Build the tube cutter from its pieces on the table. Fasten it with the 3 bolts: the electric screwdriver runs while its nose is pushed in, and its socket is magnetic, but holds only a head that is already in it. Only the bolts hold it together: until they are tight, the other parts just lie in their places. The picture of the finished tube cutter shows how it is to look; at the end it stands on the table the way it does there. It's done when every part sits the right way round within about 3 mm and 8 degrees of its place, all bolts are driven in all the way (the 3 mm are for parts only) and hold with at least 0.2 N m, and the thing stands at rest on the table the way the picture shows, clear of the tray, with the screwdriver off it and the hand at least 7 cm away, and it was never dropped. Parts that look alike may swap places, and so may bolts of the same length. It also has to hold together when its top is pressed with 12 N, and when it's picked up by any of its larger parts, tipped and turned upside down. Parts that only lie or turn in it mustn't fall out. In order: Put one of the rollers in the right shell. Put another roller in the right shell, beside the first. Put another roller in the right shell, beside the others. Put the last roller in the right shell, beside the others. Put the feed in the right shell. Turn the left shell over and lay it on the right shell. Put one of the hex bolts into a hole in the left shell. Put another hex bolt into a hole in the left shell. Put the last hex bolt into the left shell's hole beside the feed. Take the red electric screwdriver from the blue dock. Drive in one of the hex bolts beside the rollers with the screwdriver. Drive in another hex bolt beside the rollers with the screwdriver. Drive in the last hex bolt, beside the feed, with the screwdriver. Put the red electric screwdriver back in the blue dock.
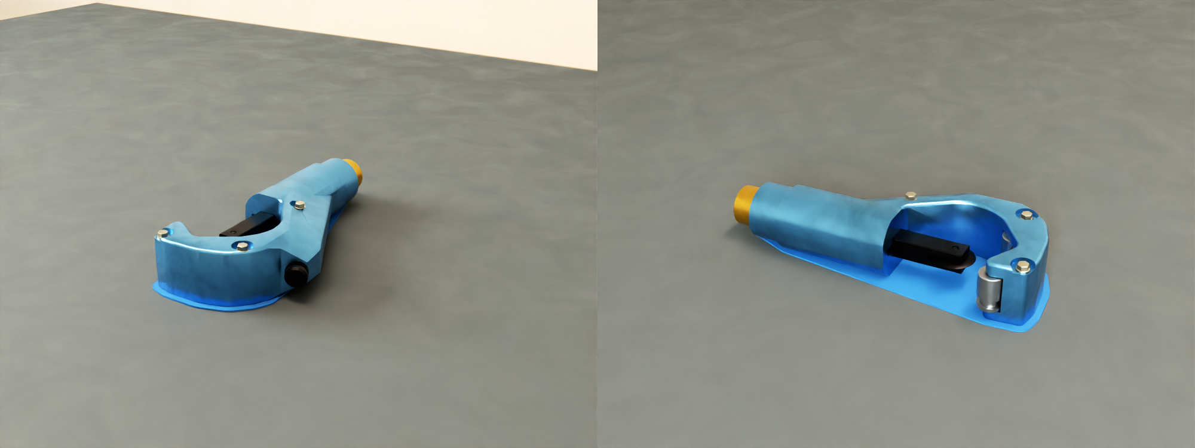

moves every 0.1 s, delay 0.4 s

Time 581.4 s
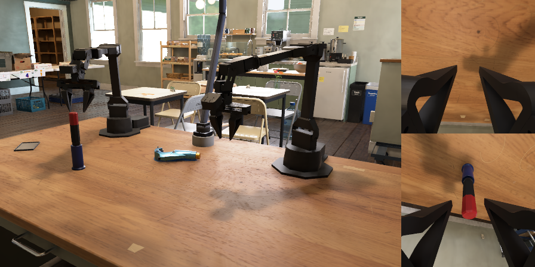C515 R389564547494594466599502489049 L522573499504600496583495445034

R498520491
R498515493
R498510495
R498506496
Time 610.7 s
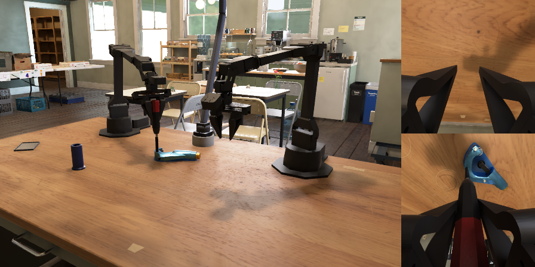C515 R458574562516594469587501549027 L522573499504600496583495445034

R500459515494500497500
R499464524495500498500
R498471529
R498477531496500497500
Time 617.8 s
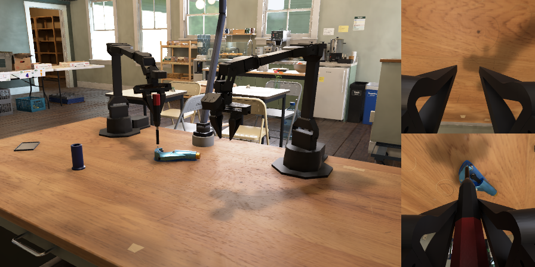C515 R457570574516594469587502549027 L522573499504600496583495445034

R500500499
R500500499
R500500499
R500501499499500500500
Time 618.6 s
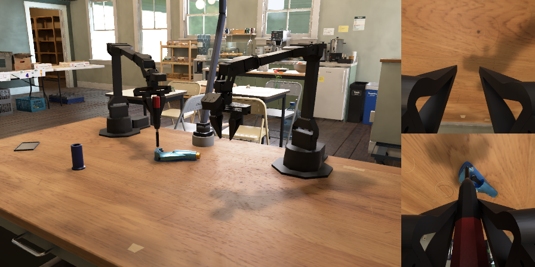C515 R457572574516594469587502549027 L522573499504600496583495445034

hold
hold
hold
hold
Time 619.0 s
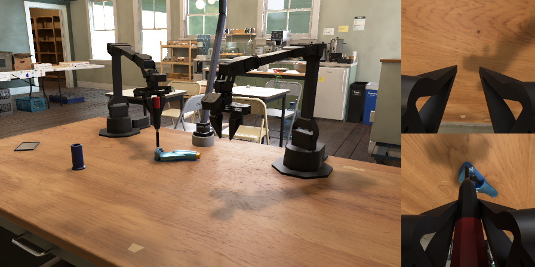C515 R457572574516594469587501548027 L522573499504600496583495445034

R500504500
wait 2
R499503500
hold
R499503500501500501500
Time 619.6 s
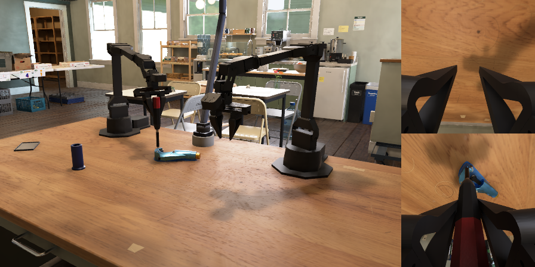C515 R457573574516594469587501549027 L522573499504600496583495445034

hold
hold
hold
hold
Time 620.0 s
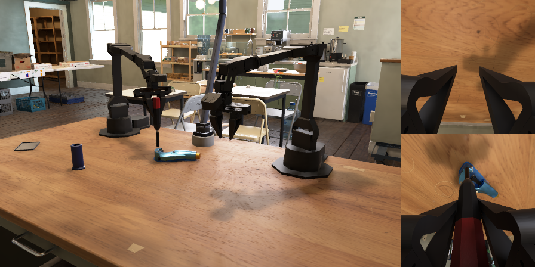C515 R457573574516594469587501549027 L522573499504600496583495445034

hold
hold
hold
hold
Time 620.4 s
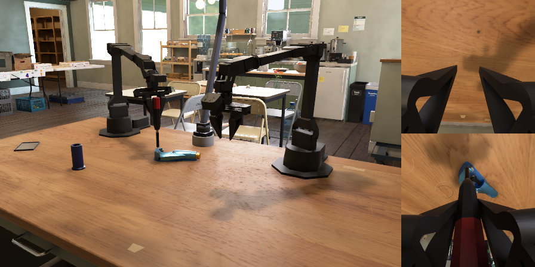C515 R457573574516594469587501549027 L522573499504600496583495445034

hold
hold
hold
hold
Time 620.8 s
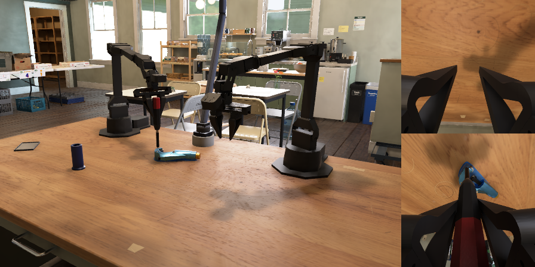C515 R457573574516594469587501549027 L522573499504600496583495445034

hold
hold
hold
hold
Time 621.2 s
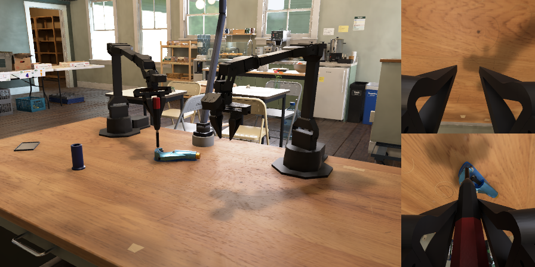C515 R457573574516594469587501549027 L522573499504600496583495445034

R499503500
R499504500
hold
hold
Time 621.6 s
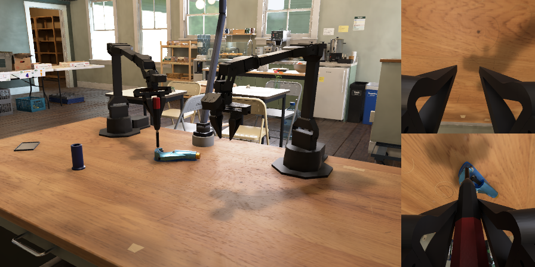C515 R457573574516594469587501549027 L522573499504600496583495445034

R499505500
hold
hold
hold
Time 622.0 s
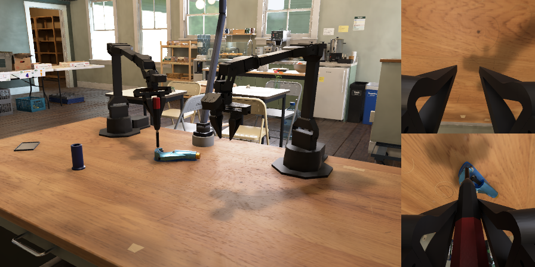C515 R457573574516594469587501549027 L522573499504600496583495445034

hold
hold
R499505500
hold
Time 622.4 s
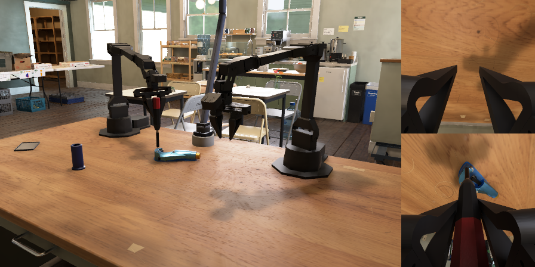C515 R457573574516594469587501549027 L522573499504600496583495445034

R499506500
hold
hold
hold
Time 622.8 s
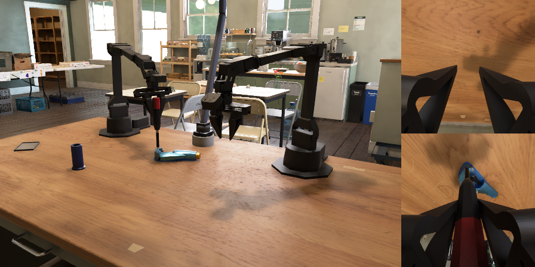C515 R457573574516594469587501549027 L522573499504600496583495445034

hold
hold
hold
hold
